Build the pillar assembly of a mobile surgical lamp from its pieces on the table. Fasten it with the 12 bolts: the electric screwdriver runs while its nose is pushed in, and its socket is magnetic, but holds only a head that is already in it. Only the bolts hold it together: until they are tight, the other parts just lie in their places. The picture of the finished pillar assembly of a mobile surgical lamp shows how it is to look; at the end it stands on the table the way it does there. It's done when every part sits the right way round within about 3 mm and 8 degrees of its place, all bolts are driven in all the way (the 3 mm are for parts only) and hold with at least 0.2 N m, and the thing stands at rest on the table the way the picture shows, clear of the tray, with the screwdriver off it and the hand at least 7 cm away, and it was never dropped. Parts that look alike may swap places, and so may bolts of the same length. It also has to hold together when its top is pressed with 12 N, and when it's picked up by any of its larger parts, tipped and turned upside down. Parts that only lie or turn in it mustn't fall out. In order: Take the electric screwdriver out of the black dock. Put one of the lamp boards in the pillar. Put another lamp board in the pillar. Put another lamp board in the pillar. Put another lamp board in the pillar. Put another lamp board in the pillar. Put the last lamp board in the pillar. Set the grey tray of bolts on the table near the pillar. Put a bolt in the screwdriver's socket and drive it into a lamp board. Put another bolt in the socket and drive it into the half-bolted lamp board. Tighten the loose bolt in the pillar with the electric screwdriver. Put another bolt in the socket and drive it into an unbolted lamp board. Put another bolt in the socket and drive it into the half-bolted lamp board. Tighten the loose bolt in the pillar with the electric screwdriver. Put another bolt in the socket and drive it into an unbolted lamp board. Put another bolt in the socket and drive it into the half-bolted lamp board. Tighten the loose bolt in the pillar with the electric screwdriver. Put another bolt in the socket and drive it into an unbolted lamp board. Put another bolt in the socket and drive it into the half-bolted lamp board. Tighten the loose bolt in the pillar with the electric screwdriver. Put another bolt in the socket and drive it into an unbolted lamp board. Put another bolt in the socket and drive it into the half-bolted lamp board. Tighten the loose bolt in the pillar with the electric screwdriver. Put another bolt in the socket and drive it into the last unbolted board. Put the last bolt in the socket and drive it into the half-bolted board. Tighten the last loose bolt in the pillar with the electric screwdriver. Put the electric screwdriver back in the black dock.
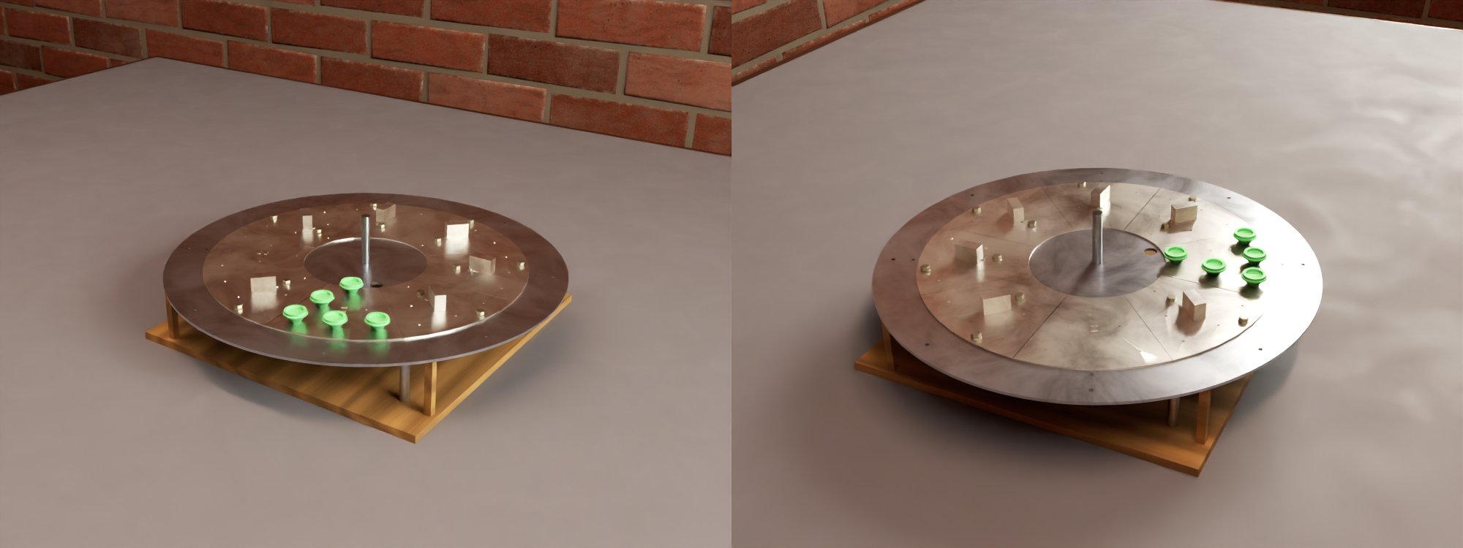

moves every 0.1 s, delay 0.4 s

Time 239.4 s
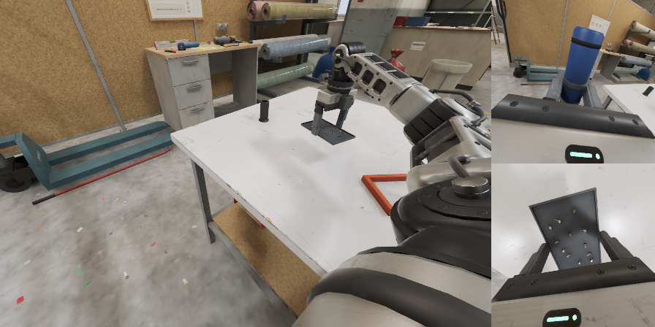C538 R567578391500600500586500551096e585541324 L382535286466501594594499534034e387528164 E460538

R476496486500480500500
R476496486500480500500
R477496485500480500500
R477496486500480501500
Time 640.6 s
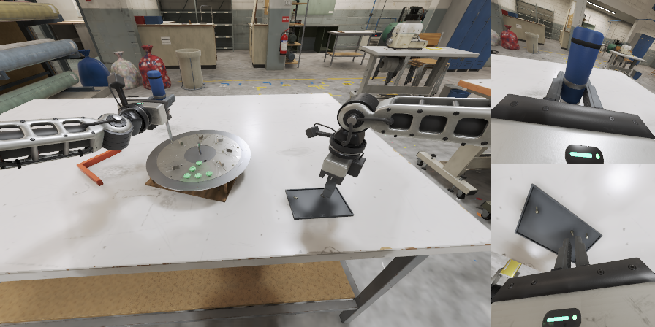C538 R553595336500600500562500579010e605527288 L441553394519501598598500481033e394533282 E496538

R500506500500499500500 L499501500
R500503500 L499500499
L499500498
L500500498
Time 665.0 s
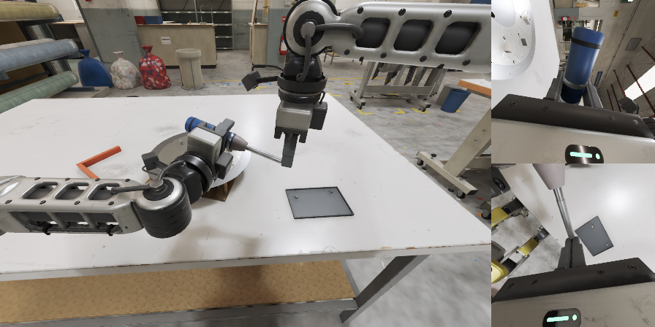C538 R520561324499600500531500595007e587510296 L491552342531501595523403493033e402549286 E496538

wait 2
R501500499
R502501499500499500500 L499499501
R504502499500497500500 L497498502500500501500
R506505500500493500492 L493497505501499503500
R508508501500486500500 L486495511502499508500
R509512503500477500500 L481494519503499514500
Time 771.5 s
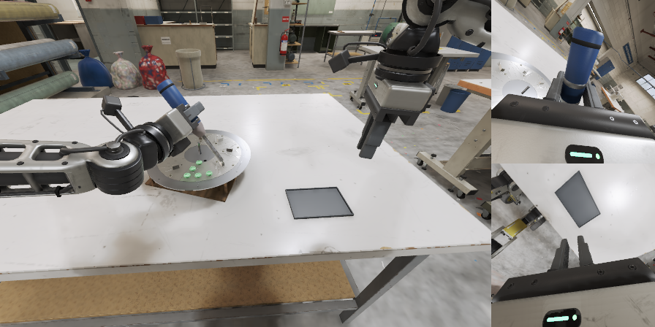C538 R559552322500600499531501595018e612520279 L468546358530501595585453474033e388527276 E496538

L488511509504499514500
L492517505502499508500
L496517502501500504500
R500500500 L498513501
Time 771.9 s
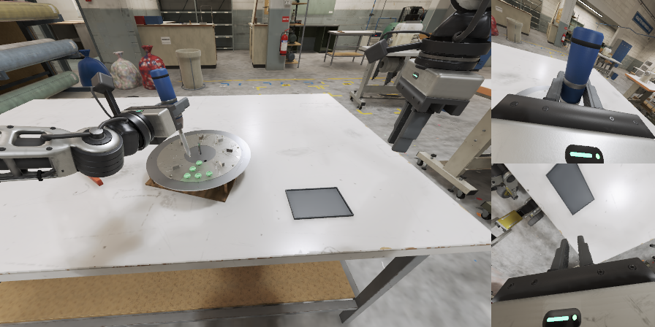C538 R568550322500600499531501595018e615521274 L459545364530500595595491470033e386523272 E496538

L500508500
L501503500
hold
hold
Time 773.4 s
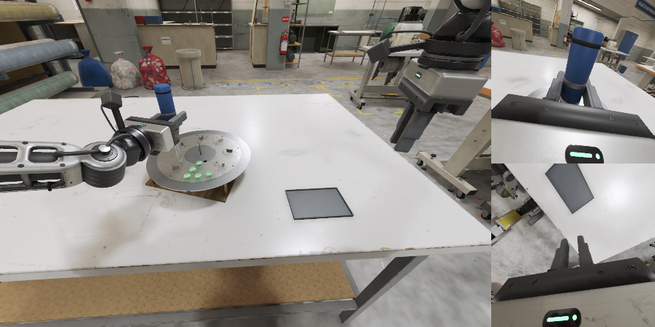C538 R568550322500600499531501595018e615521274 L457553366529501596596499471033e386526273 E496538

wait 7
L501500500
L501501500
L500501500
L500502501
L500502501
L500502501
L499501500
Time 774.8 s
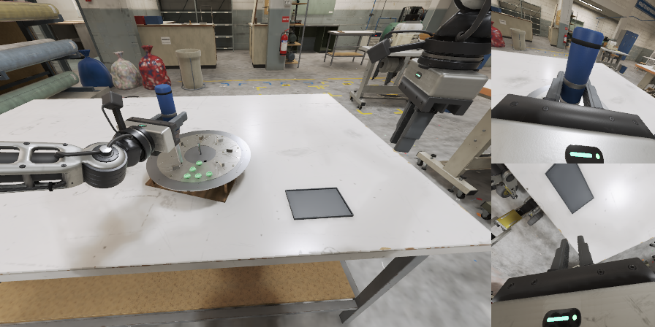C538 R568550322500600499531501595018e615521274 L457553366529501596596499471033e387527273 E496538

L499501499
L500501498
L501501498
hold
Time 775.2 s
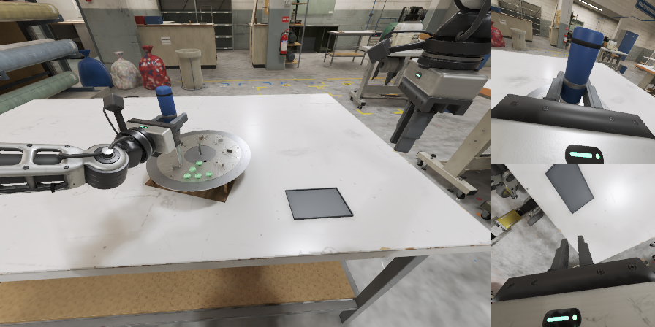C538 R568550322500600499531501595018e615521274 L457554366529501596596499471033e387527274 E496538

L501501500
L501501501
hold
L500499501
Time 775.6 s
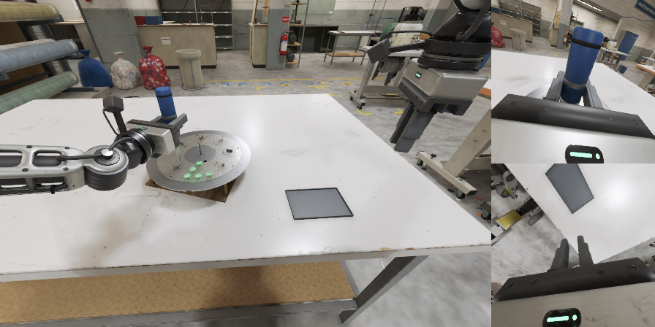C538 R568550322500600499531501595018e615521274 L457554365529500596596500471033e387527274 E496538

L499500500
L499500500501500500500
L499500500
L499500500
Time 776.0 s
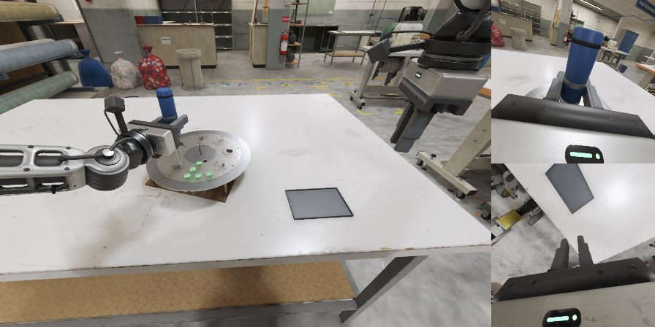C538 R568550322500600499531501595018e615521274 L457555366529501596596499471033e387527274 E496538

hold
L499501500
L499501499
L500500499
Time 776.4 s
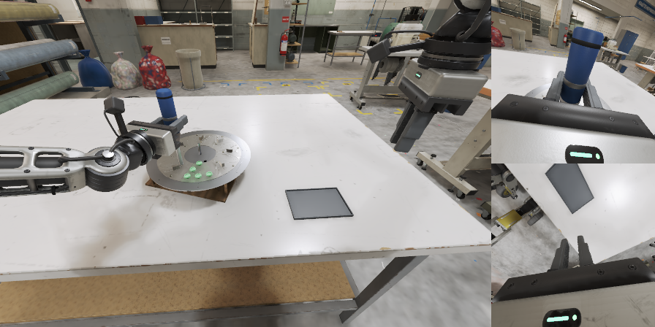C538 R568550322500600499531501595018e615521274 L457555366529501596596499471033e387528274 E496538

L501500500
L501501501
L501501502
L500501501
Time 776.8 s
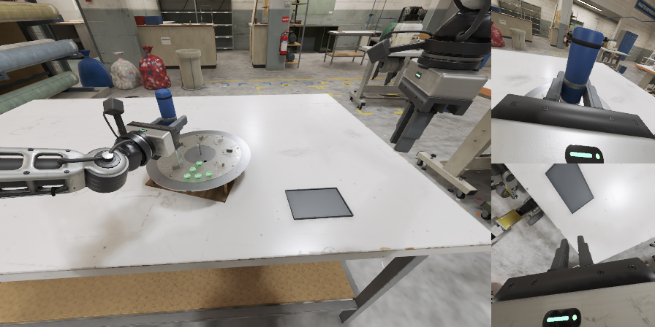C538 R568550322500600499531501595018e615521274 L457556365529500596596499471033e386528274 E496538

hold
L499500500
hold
L500500500
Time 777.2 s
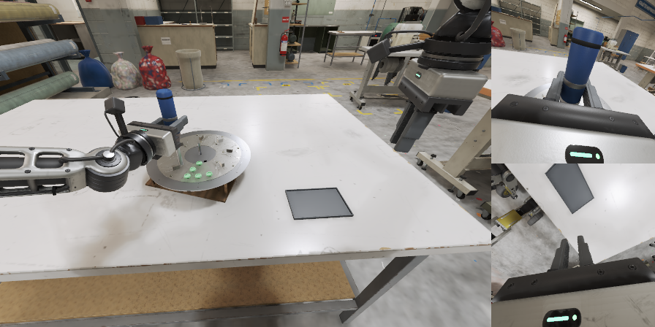C538 R568550322500600499531501595018e615521274 L457556366529501596596500471033e387528274 E496538

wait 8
L500501500
hold
L500503500
L500504500
L499505500
L499505500
hold
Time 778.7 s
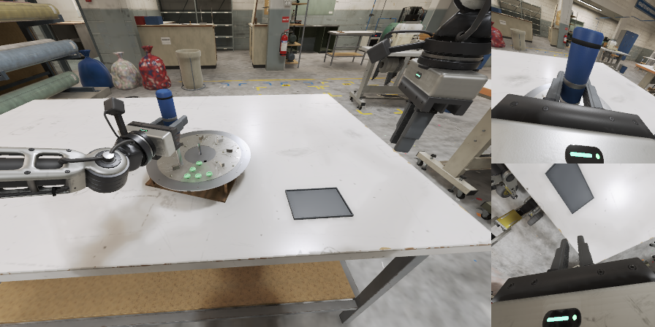C538 R568550322500600499531501595018e615521274 L457556365529500596596500471033e387528274 E496538

hold
hold
L500504500
hold
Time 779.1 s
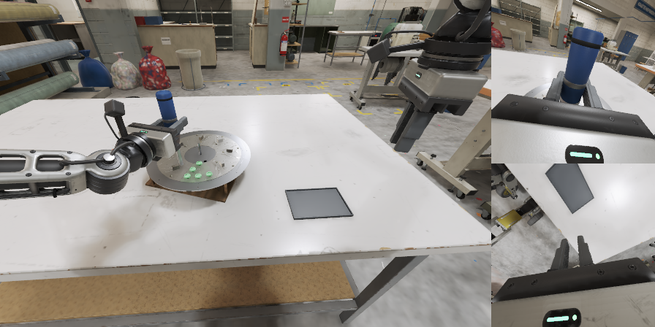C538 R568550322500600499531501595018e615521274 L457556365529500596596500471033e386529274 E496538

L500505500
hold
hold
hold
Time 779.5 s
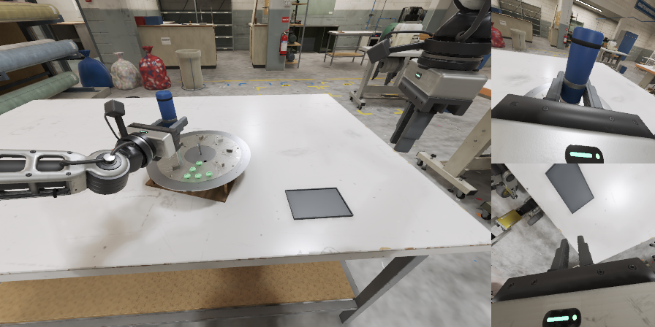C538 R568550322500600499531501595018e615521274 L457556365529500596596500471033e386529274 E496538

hold
hold
L500503500
L500502500
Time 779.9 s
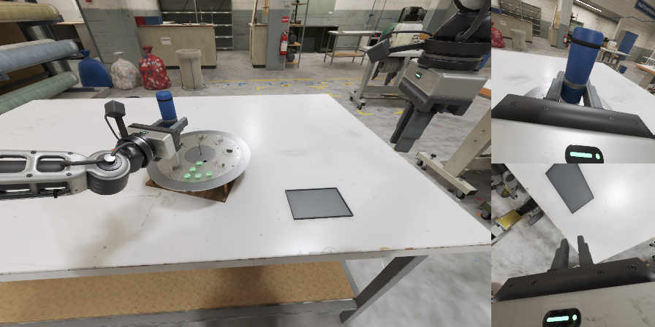C538 R568550322500600499531501595018e615521274 L457556365529500596596500471033e387529274 E496538

L500500500
L500499500
hold
L500500500
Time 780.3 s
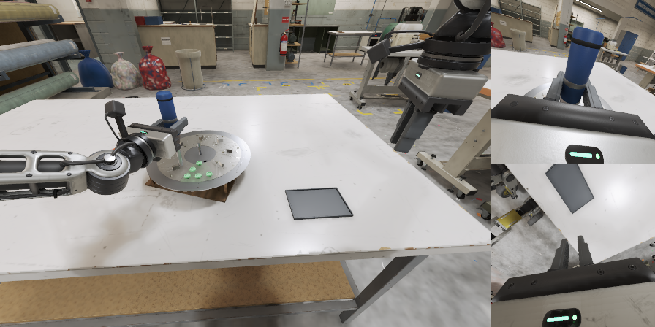C538 R568550322500600499531501595018e615521274 L457556365529500596596500471033e387529274 E496538

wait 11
L500502500
L500503500
L500505500
L500507500
hold
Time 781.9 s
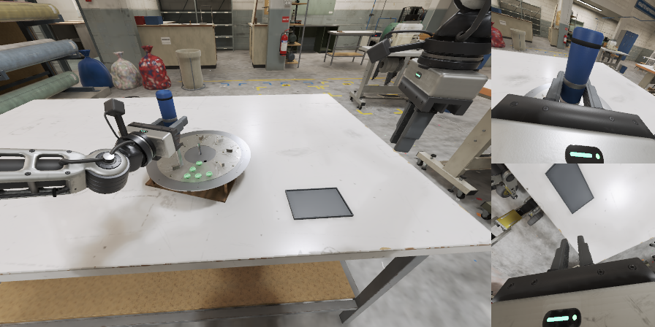C538 R568550322500600499531501595018e615521274 L457556365529500596596500471033e386529274 E496538

L499505501
L499505501
hold
hold
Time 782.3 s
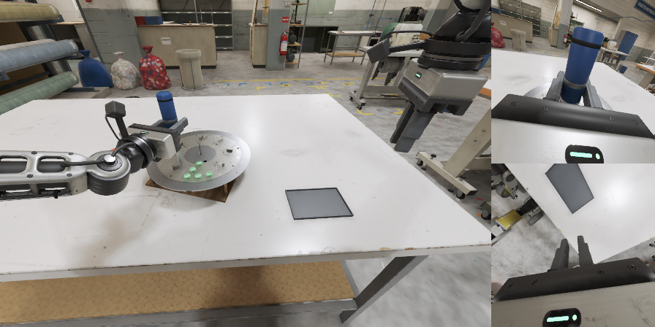C538 R568550322500600499531500595018e615521275 L457557365529500596596500471033e387530274 E496538

L500505501
hold
hold
L500505500
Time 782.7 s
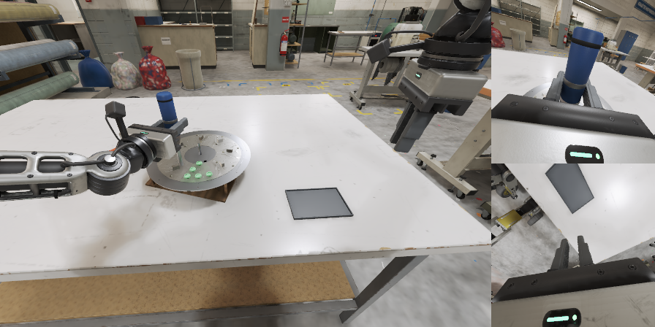C538 R568550322500600499531501595018e615521274 L457557365529500596596500471033e386530274 E496538

hold
hold
L499505501
hold
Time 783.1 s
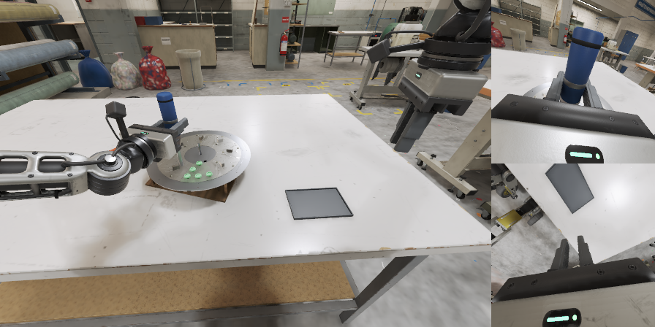C538 R568550322500600499531501595018e615521274 L457557365529500596596500471033e387530274 E496538

hold
hold
hold
hold
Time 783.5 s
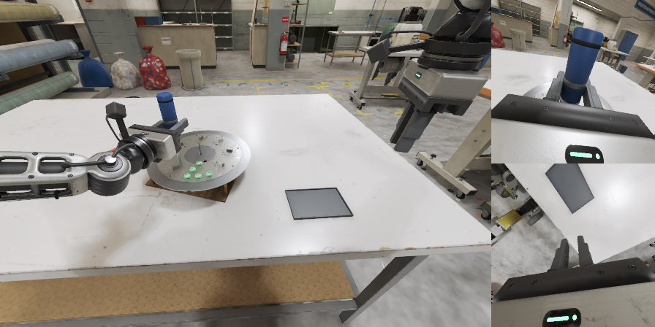C538 R568550322500600499531500595018e615521275 L457557365529500596596500471033e387530274 E496538

hold
L500504501
L500502500
L500500500
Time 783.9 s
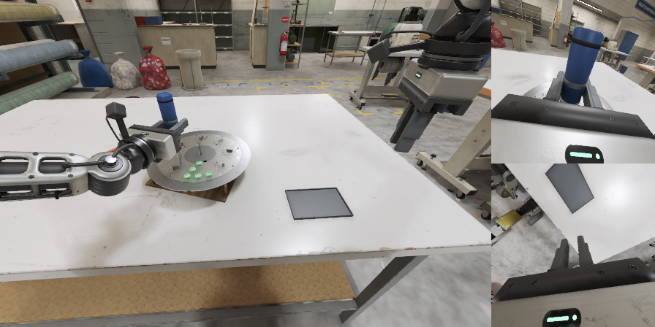C538 R568550322500600499531500595018e615521275 L457557365529500596596500471033e387530274 E496538

L500500501
L500500501
hold
hold
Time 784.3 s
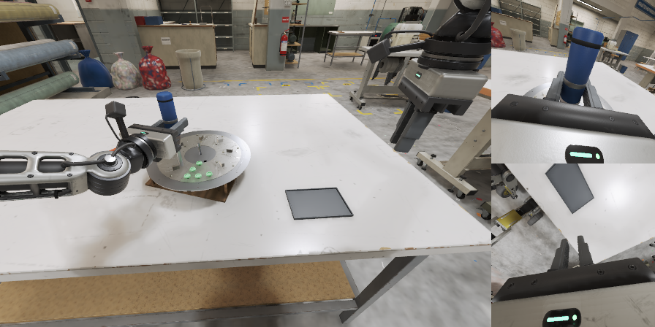C538 R568550322500600499531501595018e615521274 L457557365529500596596500471033e387529274 E496538

hold
hold
hold
hold
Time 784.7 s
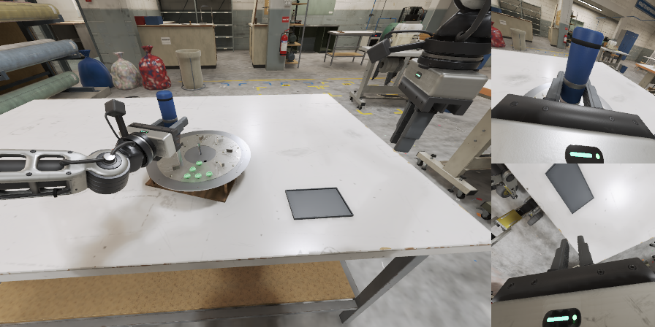C538 R568550322500600499531501595018e615521274 L457556365529500596596500471033e387529274 E496538

hold
hold
hold
hold
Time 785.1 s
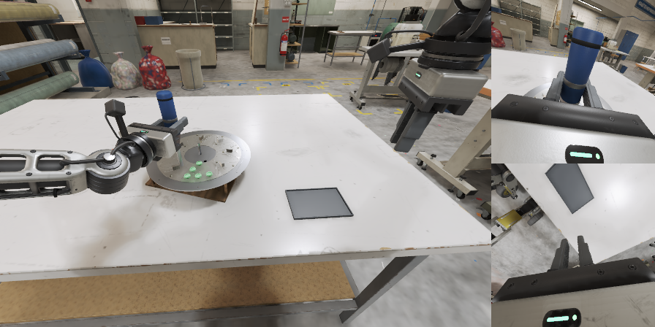C538 R568550322500600499531501595018e615521274 L457556365529500596596500471033e387529274 E496538

hold
hold
hold
hold
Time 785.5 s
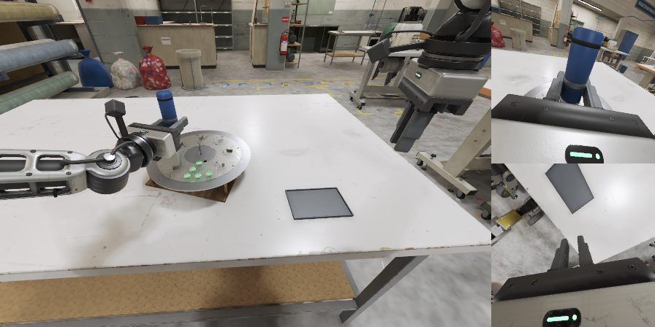C538 R568550322500600499531501595018e615521274 L457556365529500596596500471033e387529274 E496538

hold
hold
Le501497501
L502502499501500501500
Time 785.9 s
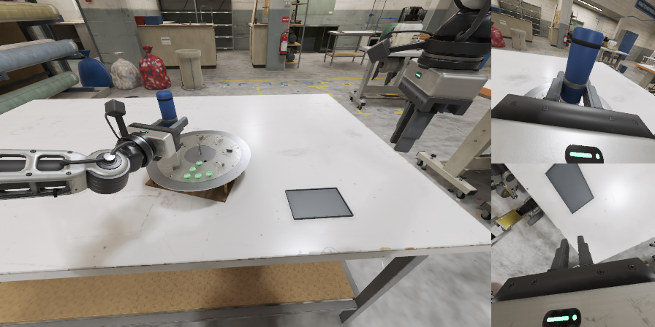C538 R568550322500600499531501595018e615521274 L457556365529500596596500471033e387529274 E496538

L504501499501500503500
L506501499502500505500
L508501498502500507500
L509502498503500508500
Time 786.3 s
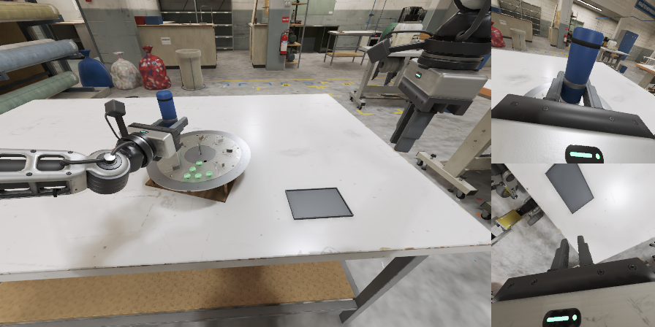C538 R568550322500600499531501595018e615521274 L457556365529500596596500471033e387528274 E496538

L510502498503500509500
L510502498503501509500
L510503498503501509500
L509503497503500508500
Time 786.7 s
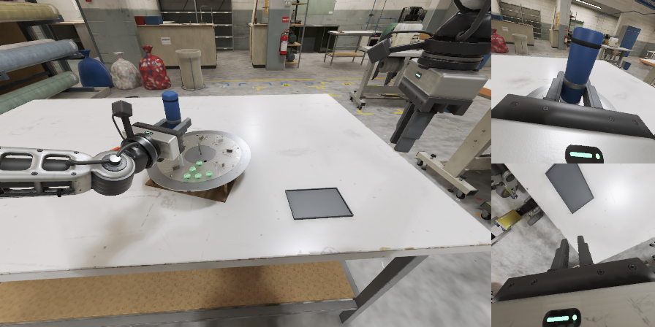C538 R568550322500600499531501595018e615521274 L460557364529500596595510471033e389527276 E496538

L509503498503500509500
L508503498503500508500
L507503498503500508500
L506502498502500506500
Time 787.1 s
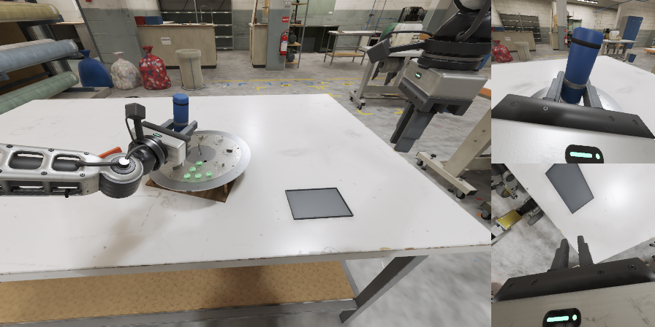C538 R568550322500600499531501595018e615521274 L464557363529500596593524472033e392525279 E496538

L504501499501500505500
L502498499501500503500
L500494500
R500500500 L498488499500500499500e498490495
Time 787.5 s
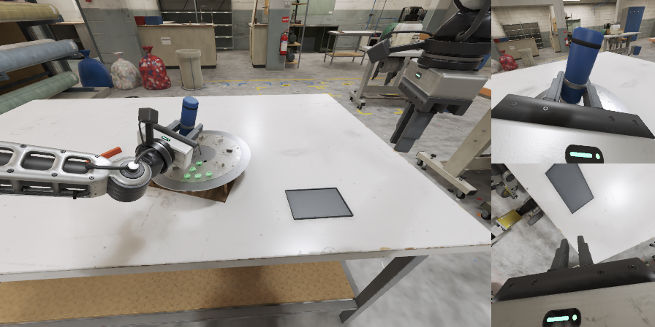C538 R568550322500600499531501595018e615521274 L467558362529500596590534473033e394524281 E496538

L495481496499501497500
L489483492497502493500
L483485490496503489500
L477490488495504485500
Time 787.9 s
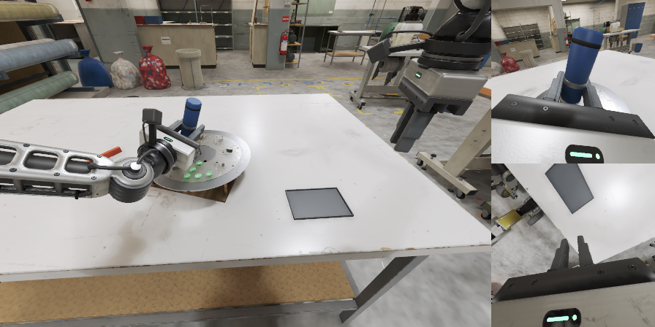C538 R568549322500600499531501595018e615521274 L468556362529500596589535473033e394522281 E496538

L476494486495504483500
L478499487495504485500
L484503490496503488500
L490506494497502492500
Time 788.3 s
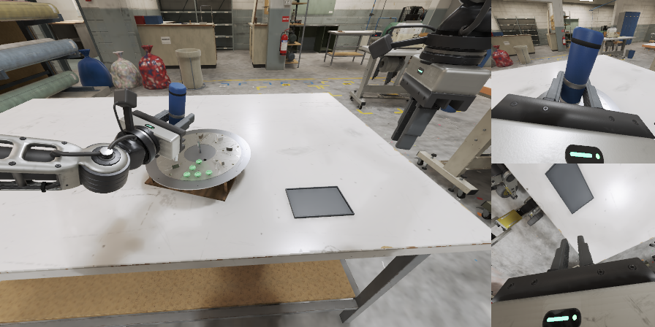C538 R568548322500600499531501595018e615521274 L461549358533501594592520467033e386521271 E496538

L496507497
L498506499500500499500
L500505500
hold
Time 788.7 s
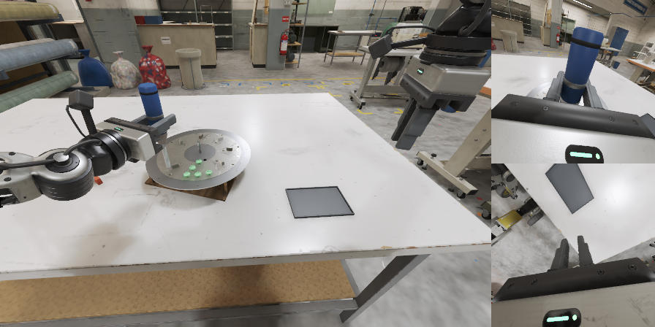C538 R568548322500600499531501595018e615521274 L454550353538500593593500462033e378527261 E496538

hold
L500500500
hold
hold
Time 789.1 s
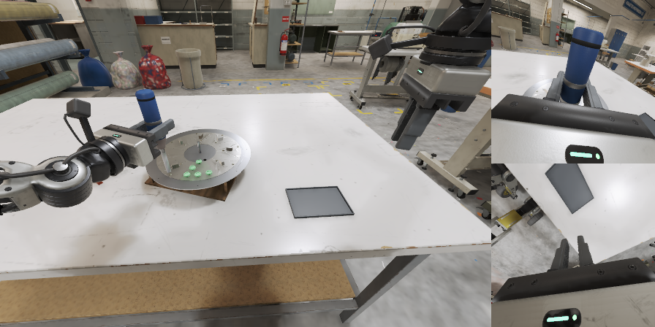C538 R568549322500600499531501595018e615521274 L453552353538500593593499462033e378528261 E496538

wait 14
Le501496501
L501500499
L501501499
L500502499
L500503500
L500503500
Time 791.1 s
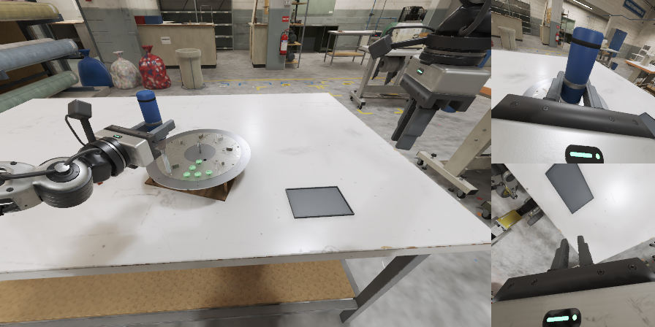C538 R568549322500600499531501595018e615521274 L453553353538500593593500462033e379527262 E496538

L500503499
L500503499
L500504499
L500506500
